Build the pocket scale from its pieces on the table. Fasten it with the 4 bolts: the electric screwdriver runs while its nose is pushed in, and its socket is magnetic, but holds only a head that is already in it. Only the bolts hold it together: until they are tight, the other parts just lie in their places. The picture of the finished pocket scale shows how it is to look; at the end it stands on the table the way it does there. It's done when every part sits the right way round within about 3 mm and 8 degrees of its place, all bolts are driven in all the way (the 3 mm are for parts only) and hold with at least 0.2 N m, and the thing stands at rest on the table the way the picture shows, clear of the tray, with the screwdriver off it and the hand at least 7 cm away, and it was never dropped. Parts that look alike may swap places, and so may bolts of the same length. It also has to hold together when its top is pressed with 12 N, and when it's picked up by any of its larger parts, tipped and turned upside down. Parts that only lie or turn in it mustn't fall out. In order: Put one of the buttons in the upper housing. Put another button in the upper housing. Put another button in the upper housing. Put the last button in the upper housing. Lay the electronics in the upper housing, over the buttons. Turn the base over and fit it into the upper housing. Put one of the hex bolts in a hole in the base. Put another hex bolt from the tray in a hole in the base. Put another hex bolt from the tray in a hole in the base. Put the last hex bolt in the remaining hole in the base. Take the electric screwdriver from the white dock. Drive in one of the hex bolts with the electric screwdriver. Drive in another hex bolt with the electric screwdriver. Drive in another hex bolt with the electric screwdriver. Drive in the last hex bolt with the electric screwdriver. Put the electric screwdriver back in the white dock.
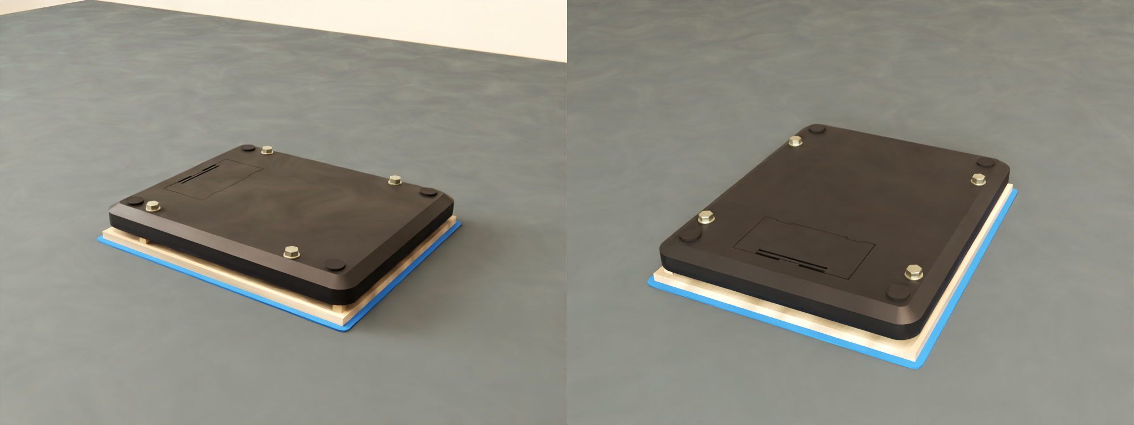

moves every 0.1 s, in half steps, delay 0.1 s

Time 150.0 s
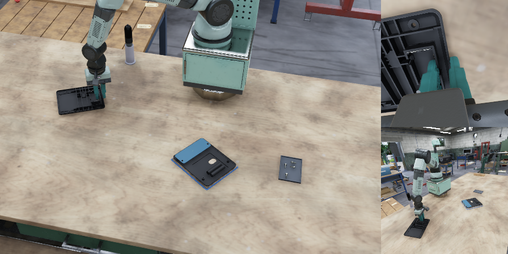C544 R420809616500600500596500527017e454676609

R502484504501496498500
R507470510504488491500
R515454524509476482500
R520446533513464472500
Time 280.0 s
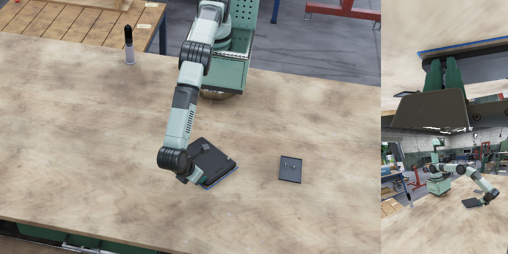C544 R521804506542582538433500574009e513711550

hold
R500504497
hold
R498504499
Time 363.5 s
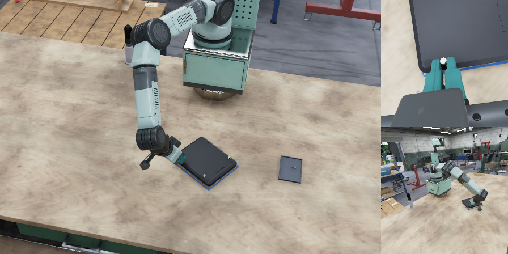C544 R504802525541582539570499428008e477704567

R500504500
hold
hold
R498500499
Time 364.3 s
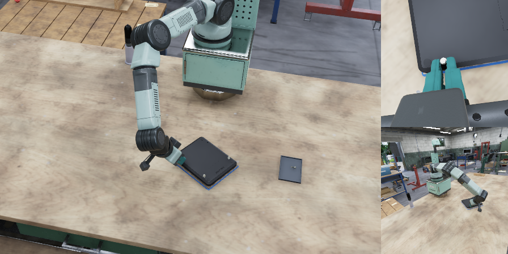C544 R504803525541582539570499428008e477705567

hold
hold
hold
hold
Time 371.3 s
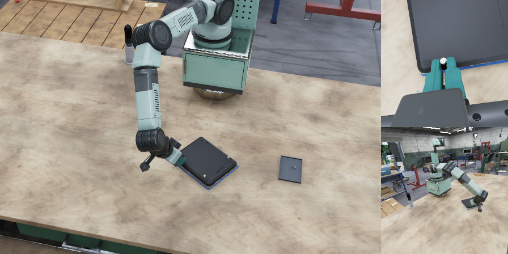C544 R504803525541582539570499428008e478704566

hold
hold
hold
hold
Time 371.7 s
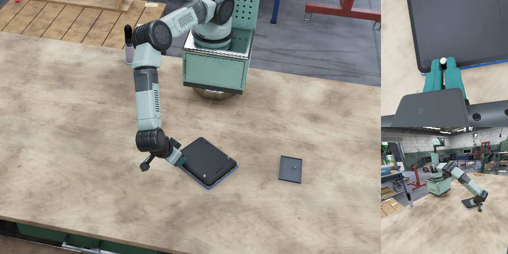C544 R504803525541582539570499428008e478705566

hold
hold
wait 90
R501500498
hold
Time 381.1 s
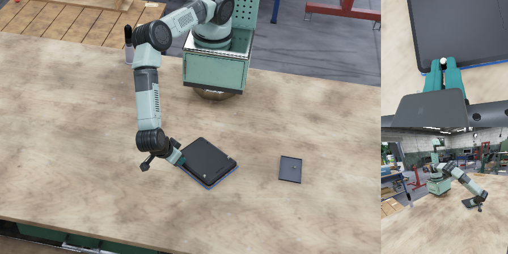C544 R504803525541582539570499428008e478705566

hold
hold
hold
hold
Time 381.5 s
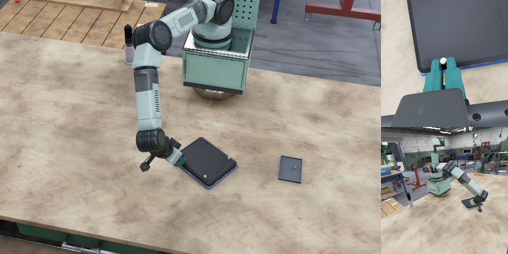C544 R504803525541582539570499428008e478705566

hold
hold
hold
hold
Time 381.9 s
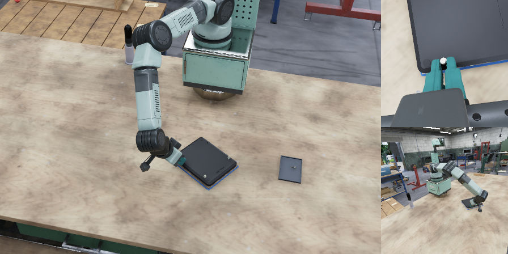C544 R504803525541582539570499428008e478705566

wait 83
R500500500
hold
R502500501
hold
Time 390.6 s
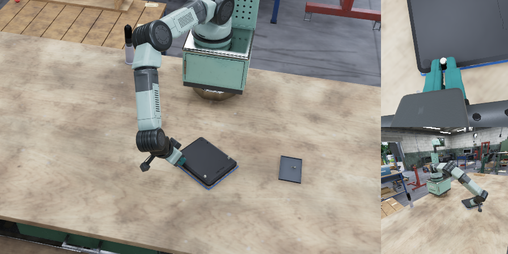C544 R504803525541582539570499428008e478705566

hold
hold
hold
hold
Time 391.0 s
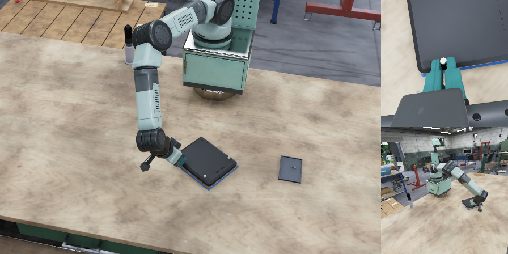C544 R504803525541583539570499428008e478704566

hold
hold
hold
hold
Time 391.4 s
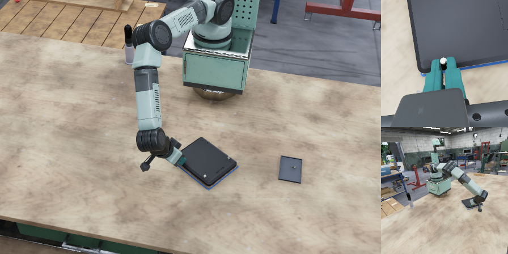C544 R504803525541583539570499428008e478704566

hold
hold
hold
hold
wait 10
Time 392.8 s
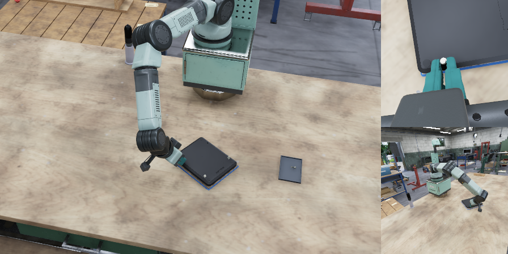C544 R504803525541583539570499428008e478704566

hold
hold
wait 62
R500500500
R500502500
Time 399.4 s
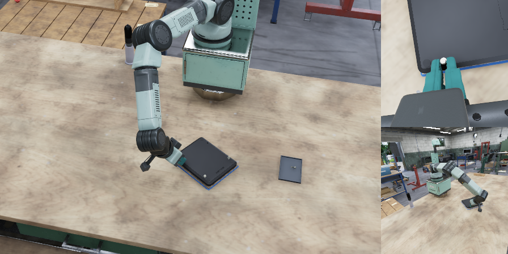C544 R504803525541583539570499428008e478704566

hold
R500502500
hold
R500502500
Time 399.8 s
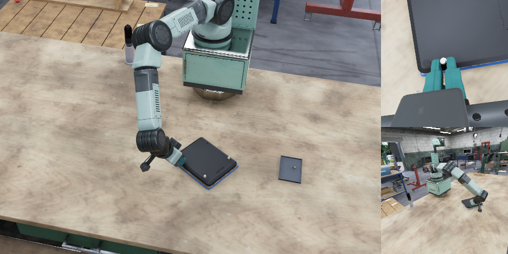C544 R504803525541582539570499428008e478705566

hold
hold
R499500502500500500506
hold
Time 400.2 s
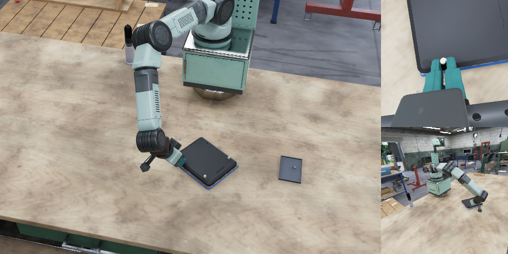C544 R504804525541582539570499428008e478705566

hold
hold
hold
hold
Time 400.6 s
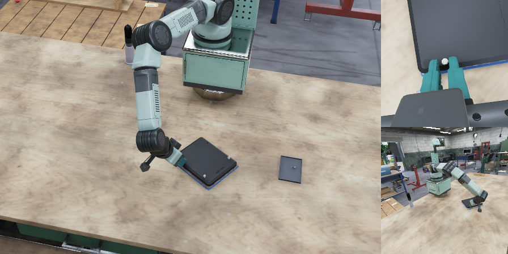C544 R504804525541582539570499428014e478705566

hold
hold
hold
hold
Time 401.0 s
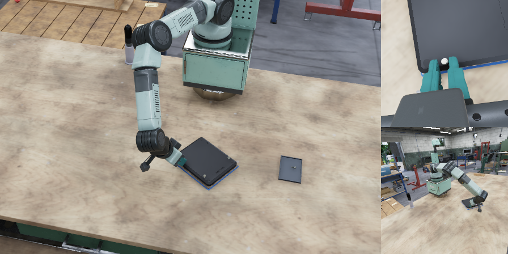C544 R504804525541582539570499428014e478705566

hold
hold
hold
hold
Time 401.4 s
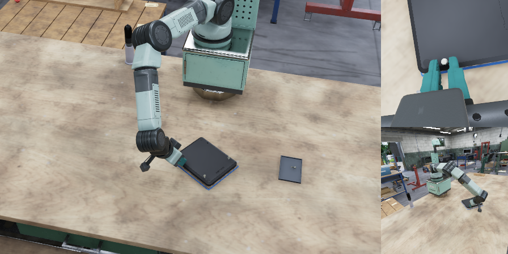C544 R504804525541582539570499428014e478705566

hold
hold
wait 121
R501494498
R500482497
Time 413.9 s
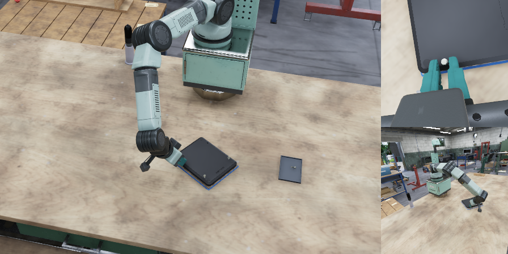C544 R504804525541582539570499428014e478705566

R508470499500502503508
R526462499500508507500
R554468498500514513500
R580484500501522518500
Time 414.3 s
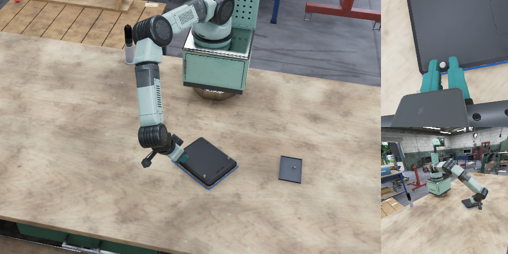C544 R506798525540583538568501427017e479699567

R597496501500528523500
R598500499499528524500
R601500499497530523500
R601500499499530522500
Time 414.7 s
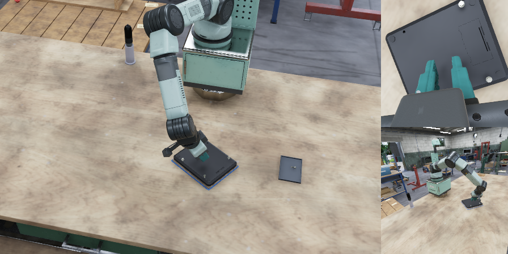C544 R525796525533589531552510416022e490688563

R598500499497530520500
R600502503497530520500
R596502505495532519500e607464488
R596500505495530519500
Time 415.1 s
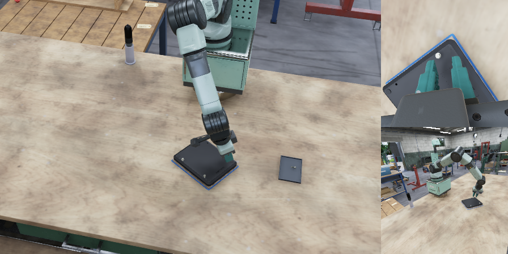C544 R544796525526594524533515407022e508680559

R599496502493530520500
R600496501493532520500
R598496499494532518500
R598498497492532517500
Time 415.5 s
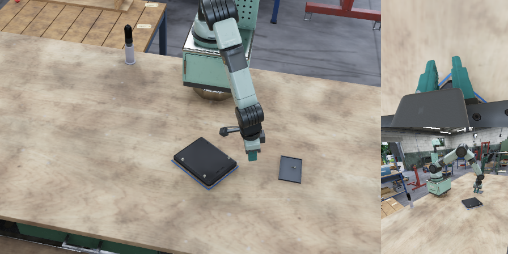C544 R568796526515598514505513401022e533673559

R596498495491532516500
R598498497489534514500
R590498498490532513500
R588500504490528513500
